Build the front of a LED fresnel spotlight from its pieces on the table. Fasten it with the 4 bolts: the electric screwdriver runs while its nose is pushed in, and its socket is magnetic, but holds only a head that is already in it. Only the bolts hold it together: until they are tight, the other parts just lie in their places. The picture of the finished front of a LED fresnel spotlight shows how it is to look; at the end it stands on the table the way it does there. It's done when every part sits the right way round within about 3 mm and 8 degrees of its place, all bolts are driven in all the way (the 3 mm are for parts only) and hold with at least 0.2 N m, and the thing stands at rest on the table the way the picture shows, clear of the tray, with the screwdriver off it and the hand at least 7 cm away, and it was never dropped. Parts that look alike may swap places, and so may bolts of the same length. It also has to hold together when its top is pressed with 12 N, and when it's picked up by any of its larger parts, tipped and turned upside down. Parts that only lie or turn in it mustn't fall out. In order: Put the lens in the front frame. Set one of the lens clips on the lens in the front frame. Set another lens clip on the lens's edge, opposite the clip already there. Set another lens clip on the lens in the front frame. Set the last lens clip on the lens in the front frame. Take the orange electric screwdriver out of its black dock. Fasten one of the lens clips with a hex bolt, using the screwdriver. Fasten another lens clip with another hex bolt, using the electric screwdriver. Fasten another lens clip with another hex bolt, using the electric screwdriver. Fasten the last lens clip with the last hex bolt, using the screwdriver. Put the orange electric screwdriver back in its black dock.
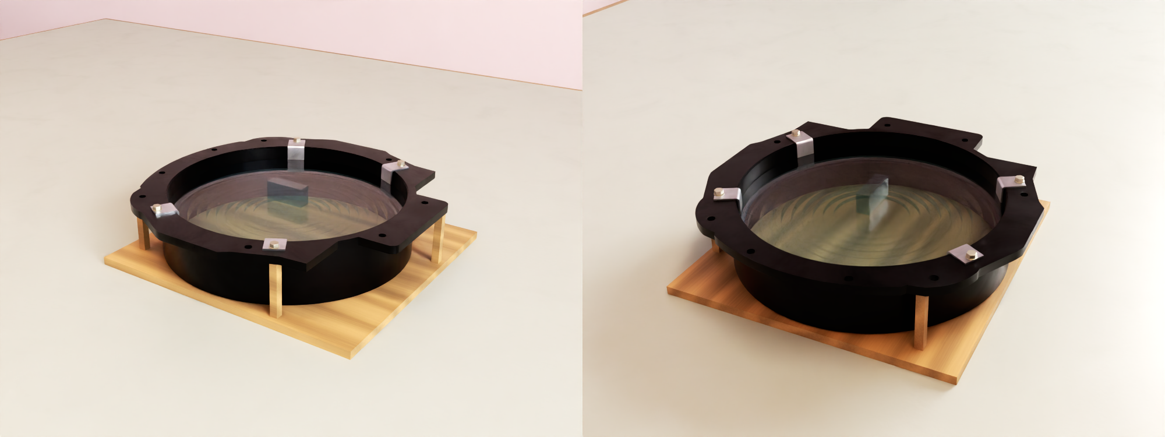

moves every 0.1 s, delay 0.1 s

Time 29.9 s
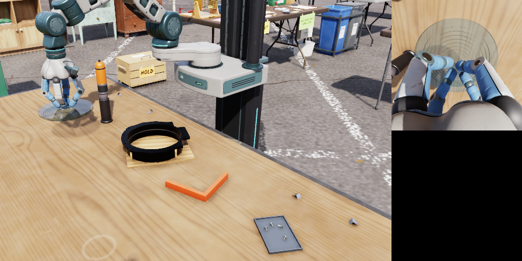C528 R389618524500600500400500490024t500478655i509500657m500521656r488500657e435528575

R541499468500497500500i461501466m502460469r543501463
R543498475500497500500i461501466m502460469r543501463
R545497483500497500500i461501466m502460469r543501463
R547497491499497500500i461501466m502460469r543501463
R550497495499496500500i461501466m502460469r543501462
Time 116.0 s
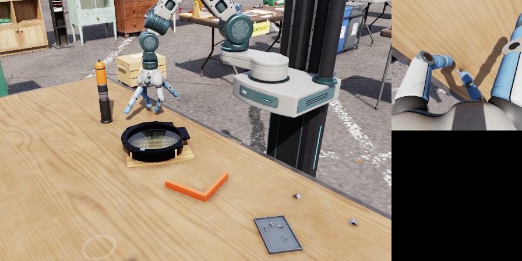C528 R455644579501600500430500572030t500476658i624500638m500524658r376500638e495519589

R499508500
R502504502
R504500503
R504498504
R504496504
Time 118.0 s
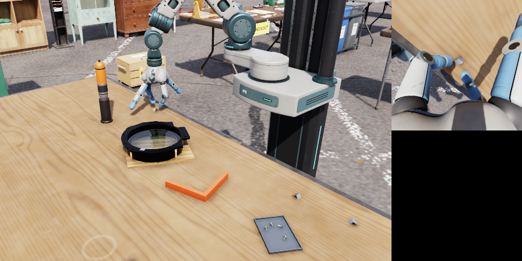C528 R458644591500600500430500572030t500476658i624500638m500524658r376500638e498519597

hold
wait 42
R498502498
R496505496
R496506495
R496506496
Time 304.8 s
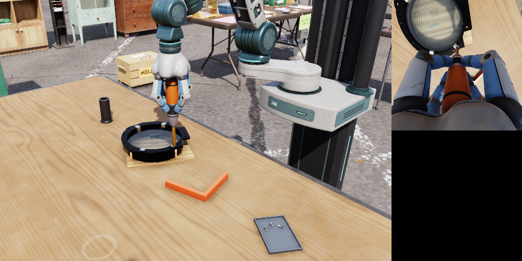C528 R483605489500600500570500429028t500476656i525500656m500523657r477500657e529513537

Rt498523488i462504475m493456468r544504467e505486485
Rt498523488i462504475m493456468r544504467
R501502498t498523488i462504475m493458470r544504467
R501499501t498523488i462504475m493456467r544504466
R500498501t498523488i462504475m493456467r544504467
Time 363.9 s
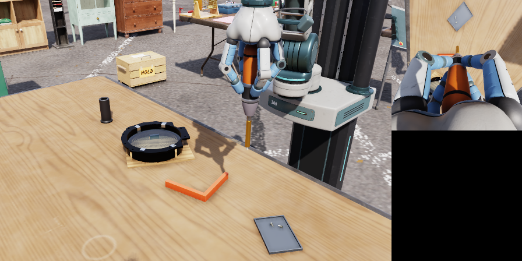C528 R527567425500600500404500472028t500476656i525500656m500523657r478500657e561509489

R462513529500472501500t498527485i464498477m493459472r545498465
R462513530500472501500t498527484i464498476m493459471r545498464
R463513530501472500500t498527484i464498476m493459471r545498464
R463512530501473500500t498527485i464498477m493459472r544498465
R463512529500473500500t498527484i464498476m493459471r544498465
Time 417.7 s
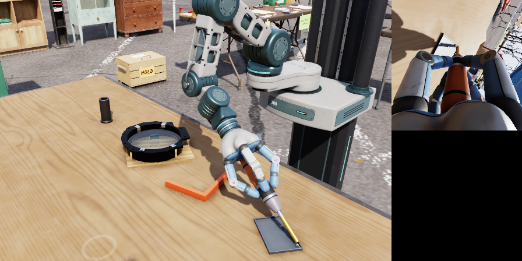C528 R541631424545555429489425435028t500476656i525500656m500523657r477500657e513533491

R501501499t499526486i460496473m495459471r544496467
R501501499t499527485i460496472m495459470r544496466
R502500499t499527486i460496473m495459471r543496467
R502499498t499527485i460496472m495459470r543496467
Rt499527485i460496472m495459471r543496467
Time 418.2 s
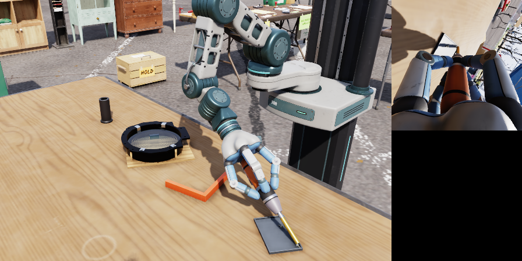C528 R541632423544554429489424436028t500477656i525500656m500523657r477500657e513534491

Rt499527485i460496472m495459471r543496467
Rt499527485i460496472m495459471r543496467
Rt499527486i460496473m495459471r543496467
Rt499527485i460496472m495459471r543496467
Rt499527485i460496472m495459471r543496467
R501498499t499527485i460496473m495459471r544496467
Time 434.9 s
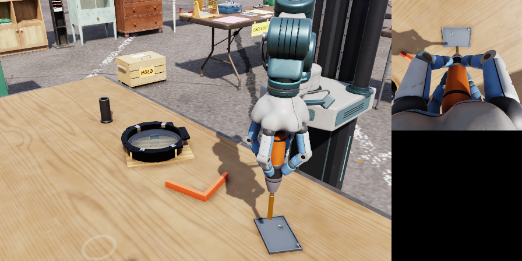C528 R542603406500600500442500418028t500477656i525500656m500523657r478500657e562517472

R498504512491499495500t499527485i461495473m495460472r544496465
R497508519485499491500t499527485i461495473m495460472r544496465
R499512523481499488500t499527485i461495473m495460472r545496465
R500516525479499487500t499527485i461495473m495460472r545496465
R500518525478499487500t499527485i461495473m495460472r545496465
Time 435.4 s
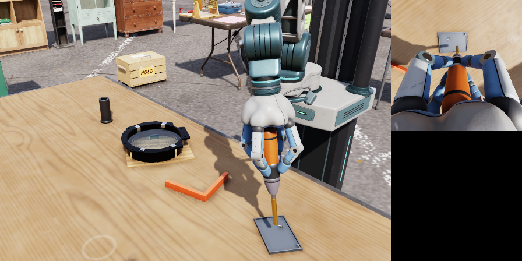C528 R542609413514596478443489419028t500477656i525500656m500523657r478500657e556511484

R499521524479499487500t499527484i461495473m495460472r544496465
R499523522479498487500t499527484i461495473m495460472r544496465
R497523521480499488500t499527485i461495473m495460472r544496465
R493522520481500489500t499527485i461495474m495460472r545496465
R491521518483500489500t499527485i461495474m495460472r545496465
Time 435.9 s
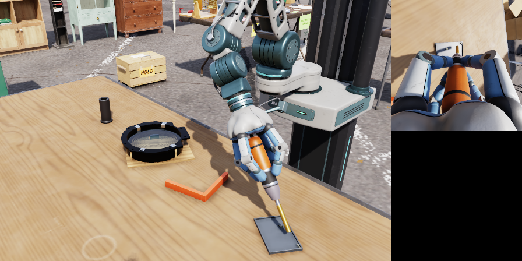C528 R541621424534576445440473425028t500477656i525500656m500523657r478500657e539513494

R490521516484500490500t499527485i461495473m495460472r544496465
R492518513487500492500t499527485i461495473m495460472r544496465
R495512509491500494500t499527485i461495473m495460472r544496465
R498506505494500497500t499527485i461495473m495460472r544496465
R499502503t499526485i461495474m495460472r544496466
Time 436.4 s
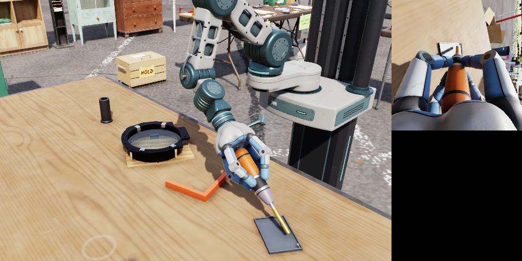C528 R538629429544556430435465432028t500477656i525500656m500523657r478500657e513530496

Rt499526485i461495474m495460472r544496466
Rt499527485i461495474m495460472r544496466
R501499500t499527484i461495473m495460472r544496465
Rt499527485i462495474m495460472r544496465
Rt499526485i462495474m495460472r544496466
Rt499526485i462495474m495460472r544496466
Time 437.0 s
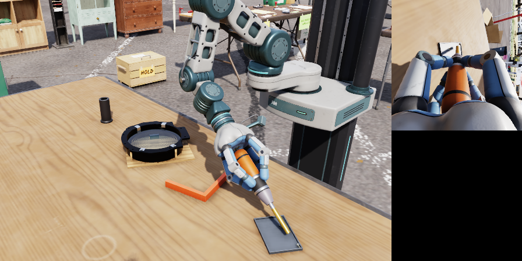C528 R538630430544554429435465433028t500477656i525500656m500523657r478500657e511532496

Rt499527485i462495474m495460472r544496465
Rt499527485i462495474m495460472r544496465
Rt499527485i462495474m495460472r544496465
Rt499526485i462495474m495460472r544496466
Rt499526485i462495474m495460472r544496466
Rt499527485i462495474m495460472r544496465
Rt499527485i462495474m495460472r544496465
Rt499527485i462495474m495460472r544496465
Rt499526485i462495474m495460472r544496466
Rt499526485i462495474m495460472r544496466
Rt499527485i462495474m495460472r544496465
Rt499527485i462495474m495460472r544496465
Rt499527485i462495474m495460472r544496465
Rt499526485i462495474m495460472r544496466
Rt499526485i462495474m495460472r544496466
Rt499527485i462495474m495460472r544496465
Rt499527484i462495474m495460472r544496465
Rt499527485i462495474m495460472r544496465
Rt499526485i462495474m495460472r544496465
Rt499526485i462495474m495460472r544496465
Rt499527485i462495474m495460472r544496466
Rt499527485i462495474m495460472r544496466
Rt499527485i462495474m495460472r544496465
Rt499527485i462495474m495460472r544496465
Rt499527485i462495474m495460472r544496465
Rt499526485i462495474m495460472r544496465
Rt499526485i462495474m495460472r544496465
Rt499527485i462495474m495460472r544496466
Rt499527485i462495474m495460472r544496466
R500499500501501498500t499527485i462495474m495460472r544496465
R502499499503503495500t499527485i462495474m495460472r544496465
R503500497504506493500t499527485i462495474m495460472r544496465
R504501495505508491500t499527485i462495474m495460472r544496465
R504501495506508489500t499527485i462495474m495460472r544496465
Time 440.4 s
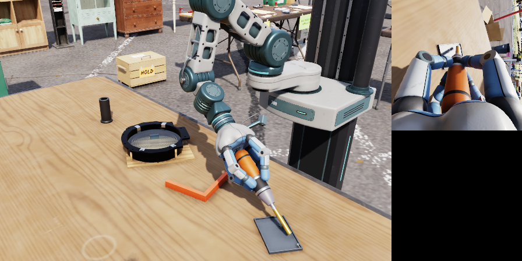C528 R538630429544554429430471435028t500477656i525500656m500523657r478500657e511532496

R504500495507508489500t499527485i462495474m495460472r544496465
R503500496506508490500t499527485i462495474m495460472r544496465
R503501496505507491500t499527485i462495474m495460472r544496465
R502502497504505493500t499527485i462495474m495460472r544496465
R501501498503503496500t499527485i462495475m495460472r544496466
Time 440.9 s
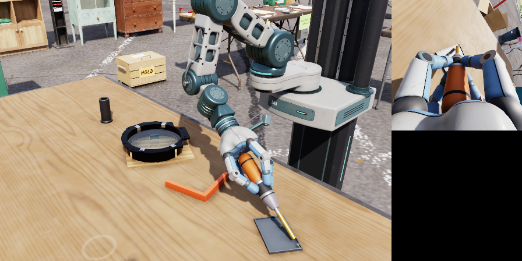C528 R540631426544554429418493444028t500477656i525500656m500523657r478500657e512533493

R501499499501502497500t499527485i462495475m495460472r544496466
Rt499527485i462495474m495460472r544496465
R500499500t499527485i462495474m495460472r544496465
Rt499527485i462495474m495460472r544496465
Rt499527485i462495475m495460472r544496466
Rt499527485i462495475m495460472r544496466
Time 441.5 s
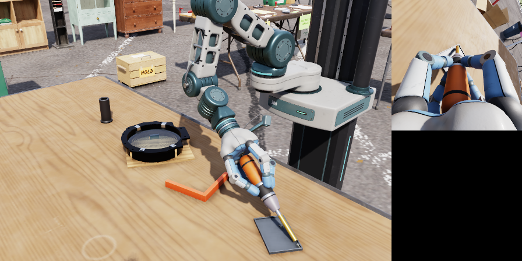C528 R541631426545554429416499446028t500477656i525500656m500523657r478500657e512534492

Rt499527485i462495474m495460472r544496465
R500499500t499527485i462495474m495460472r544496465
R501499499t499527485i462495475m495460472r544496466
R502499498501500500500t499527485i462495475m495460472r544496466
R502500498t499527485i462495475m495460472r544496466
R501500498t499527485i462495474m495460472r544496465
R501500499t499527485i462495475m495460472r545496465
Rt499527485i462495475m495460472r544496465
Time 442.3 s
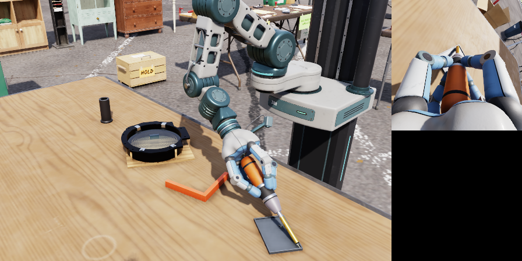C528 R541632424545555429416499446028t500477656i525500656m500523657r478500657e513534491

Rt499527485i462495475m495460472r544496466
Rt499527484i462495474m495460471r544496465
R501500500t499527485i462495475m495460472r545496465
R501501499t499527485i462495475m495460472r544496465
R501501499t499527485i462495475m495460472r544496466
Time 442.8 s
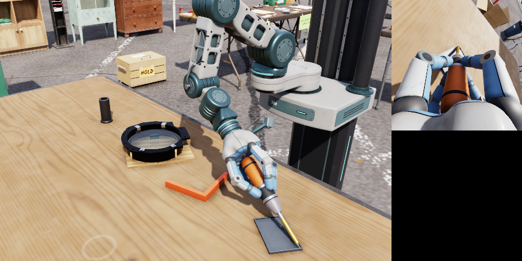C528 R542632424544554429415499447028t500477656i525500656m500523657r478500657e513534490

R501500499t499527484i462495475m495460472r544496465
Rt499527485i462495475m495460472r545496465
Rt499527485i462495475m495460472r545496465
Rt499527485i462495475m495460472r544496466
Rt499527485i462495475m495460472r544496466
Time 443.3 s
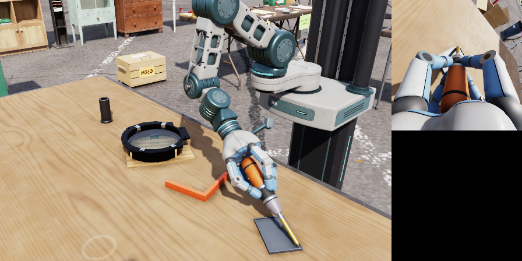C528 R542632424544554429415499447028t500477656i525500656m500523657r478500657e513534490

Rt499527485i462495475m495460472r544496465
Rt499527485i462495475m495460472r545496465
R501499499t499527485i462495475m495460472r545496465
R502498498t499527485i462495475m495460472r544496466
R502497498t499527485i462495475m495460472r544496466
R501497500t499527485i462495475m495460472r544496466
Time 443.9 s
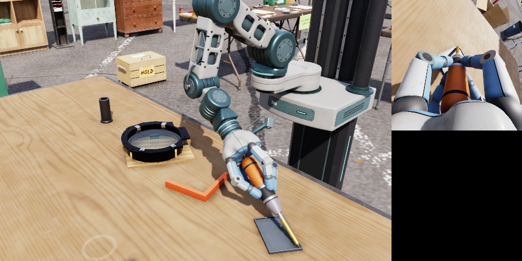C528 R542632424544554429415499447028t500477656i525500656m500523657r478500657e513534490

R500498502t499527485i462495475m495460472r544496466
R499499503496495506500t499527485i462495475m495460472r544496466
R498499502491489514500t499527484i462495475m495460472r544496465
R498500500492490513500t499527485i462495475m495460472r545496465
R500501499t499527485i462495475m495460472r544496465
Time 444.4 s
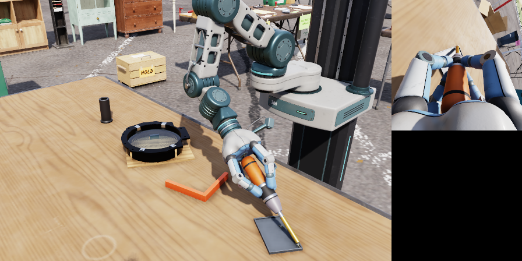C528 R542632424545554429422484439028t500477656i525500656m500523657r478500657e513533491

R501502499t499527485i462495475m495460472r544496466
R501501499t499527484i462495475m495460472r544496465
R501500499t499527484i462495475m495460472r544496465
Rt499527485i462495475m495460472r544496465
R502500499t499527485i462495475m495460472r544496466
Rt499527485i462495475m495460472r544496466
Rt499527485i462495475m495460472r544496465
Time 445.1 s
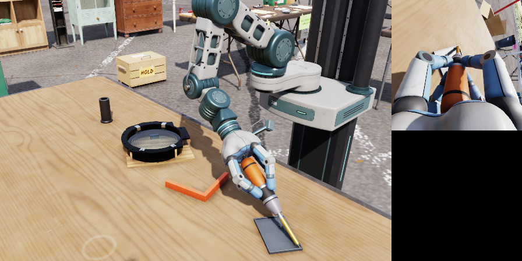C528 R542632424544554429423482438028t500477656i525500656m500523657r478500657e513534490

Rt499527485i462495475m495460472r544496465
Rt499527485i462495475m495460472r544496466
Rt499527485i462495475m495460472r544496466
R501499499t499527485i462495475m495460472r544496465
R502497498t499527485i462495475m495460472r544496465
R501497499t499527485i462495475m495460472r544496465
R500498501t499527485i462495475m495460472r544496466
R499499503498497504500t499527485i462495475m495460472r543496467
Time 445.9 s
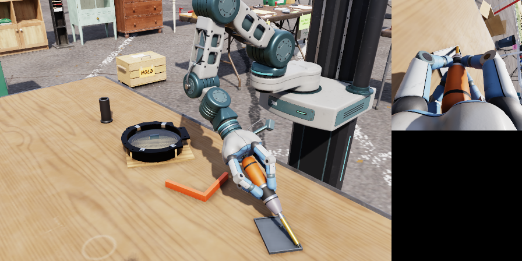C528 R542632424544554429423482438028t500477656i525500656m500523657r478500657e513534490

R498499503493491512500t499527484i462495475m495460472r544496466
R499499501491489514500t499527485i462495475m495460472r544496466
R500500499t499527485i462495475m495460472r544496466
R501501499499498502500t499527485i462495475m495460472r544496466
R501501499t499527485i462495475m495460472r544496466
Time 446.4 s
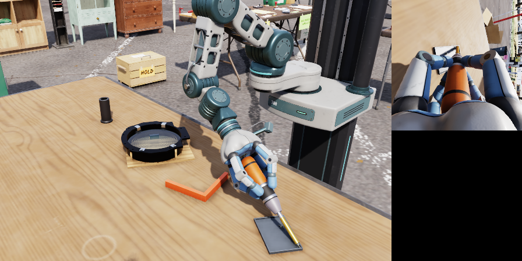C528 R542632424544554429435465433028t500477656i525500656m500523657r478500657e513534491

R501500499t499527484i462495475m495460472r544496466
R501499498t499527484i462495475m495460472r544496466
Rt499527484i463495475m495460472r544496466
Rt499527485i463495475m495460472r544496466
Rt499527485i462495475m495460472r544496466
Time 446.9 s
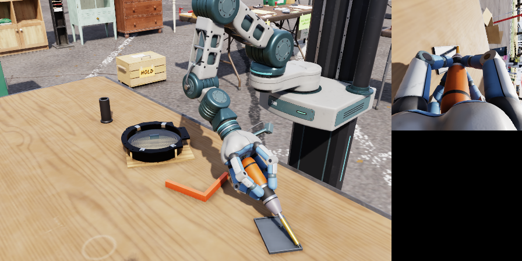C528 R542632424544554429435465433028t500477656i525500656m500523657r478500657e513534490

Rt499527485i462495475m495460472r544496466
Rt499527485i463495475m495460472r544496466
Rt499527485i463495475m495460472r544496466
Rt499527485i463495475m495460472r544496466
R502498499t499527485i463495475m495460472r544496466
R502497499t499527485i463495475m495460472r544496466
R501497500t499527484i463495475m495460471r543496466
R499498502499499501500t499527485i462495475m495460472r543496467
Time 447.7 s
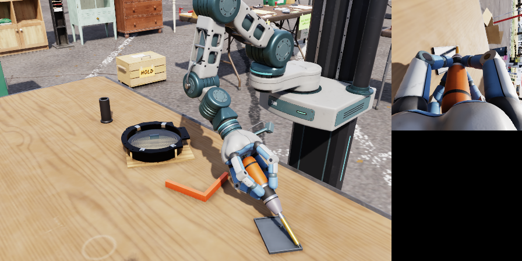C528 R542631423544555429435465433028t500477656i525500656m500523657r478500657e514533490

R498499503494493509500t499527485i462495475m495460472r543496467
R498499502491489514500t499527485i462495475m495460472r544496466
R499500500494492510500t499527484i463495475m495460471r544496465
R500501499t499527485i463495475m495460472r544496466
R501502498t499527485i463495476m495460472r543496467
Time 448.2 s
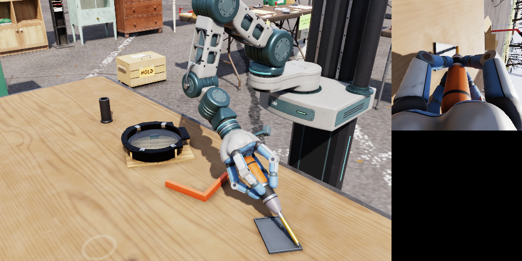C528 R541632424545554429449450430028t500477656i525500656m500523657r478500657e513534491

R501501498500500500500t499527484i462495475m495460471r543496466
Rt499527485i463495475m495460472r544496466
R502499499t499527485i463495475m495460472r544496466
R502499499t499527485i463495475m495460472r544496466
Rt499527485i463495476m495460472r543496467
Rt499527485i463495476m495460472r543496467
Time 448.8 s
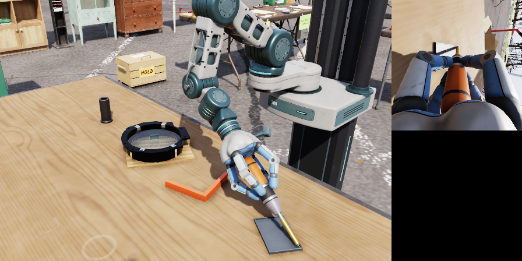C528 R542632423544554429449450430028t500477656i525500656m500523657r478500657e513534490

Rt499527485i463495475m495460472r544496466
Rt499527485i463495475m495460472r544496466
Rt499527485i463495476m495460472r543496467
R502499499t499527485i463495476m495460472r543496467
R502497499t499527485i463495476m495460472r544496467
R501497501t499527485i463495475m495460472r544496466
R499498502499499501500t499527485i463495475m495460472r543496467
R498499503495494507500t499527485i462495475m495460472r543496467
R498499502491489514500t499527485i463495475m495460472r544496466
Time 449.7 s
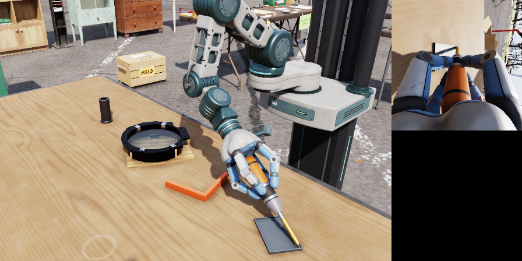C528 R542631424544554429450449430028t500477656i525500656m500523657r478500657e513533491

R500499500493491512500t499527485i463495476m495460472r544496466
R500500499t499527485i463495476m495460472r544496466
R501501499t499527484i463495475m495460471r544496466
R501502499t499527484i463495475m495460471r544496466
R501500499t499527484i463495475m495460471r543496466
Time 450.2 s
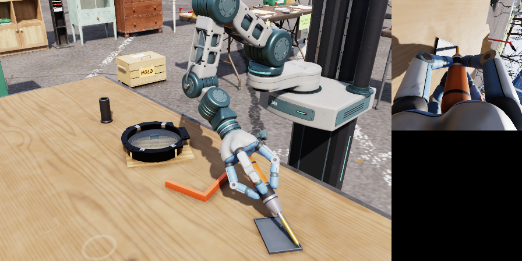C528 R541632424544554429466437430028t500477656i525500656m500523657r478500657e513534491

R501499498t499527485i463495476m495460472r543496467
Rt499527485i463495476m495460472r543496467
R501499500t499527485i463495476m495460472r544496466
Rt499527484i463495475m495460472r544496465
Rt499527484i463495475m495460472r544496466
Rt499527485i463495476m495460472r543496467
Rt499527485i463495476m495460472r543496467
Rt499527484i463495475m495460472r544496466
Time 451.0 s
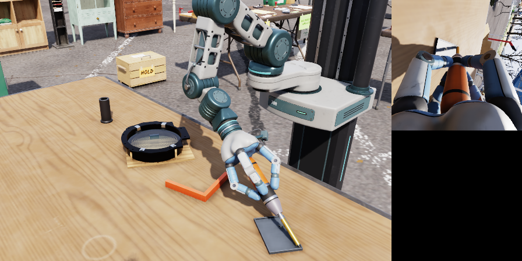C528 R542632423544554429465437431028t500477656i525500656m500523657r478500657e513534490

R501498499t499527484i463495475m495460472r544496466
R500497500t499527484i463495475m495460472r544496466
R500497502t499527485i463495476m495460472r543496467
R499499504501501498500t499527485i463495476m495460472r543496467
R498499504504504494500t499527485i463495476m495460472r544496467
R499500502504505493500t499527484i463495475m495460472r544496466
